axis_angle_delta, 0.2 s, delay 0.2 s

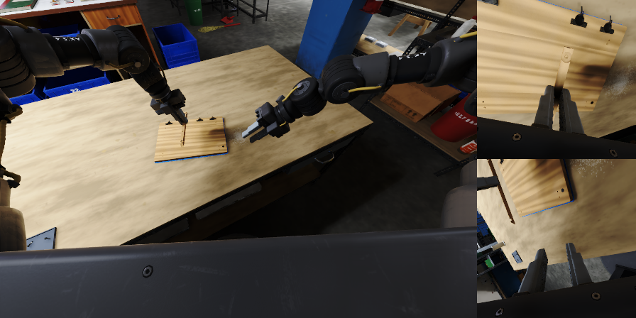R 475 -58 163, 0 71 -71, 0 -71 -71, 28. L 617 200 112, 1 -27 -96, 7 -96 27, 9. Base. Camera 120 -3 574, 54 -3 -84, -5 -100 0

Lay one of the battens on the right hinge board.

right position: 0.0 0.0 0.0; rotation: 0.26 -0.78 0.58 0.1
left position: 2.6 8.5 -2.7; rotation: 0.99 0.05 0.13 12.8; gripper: 0.1
base: 0.0 0.0 0.0
